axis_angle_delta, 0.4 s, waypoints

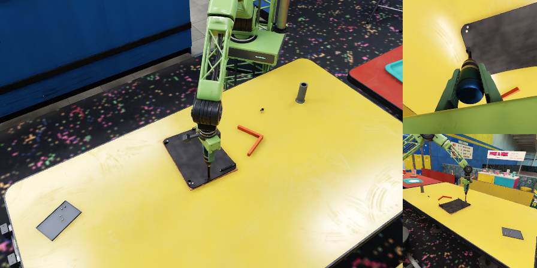R 965 110 921, 0 0 -100, -69 -72 0, 36. Base. Camera 1764 400 1971, -63 -25 -73, -34 94 -3

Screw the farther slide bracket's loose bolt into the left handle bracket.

position: 0.1 -0.2 0.0; gripper: 0.0
base: 0.0 0.0 0.0
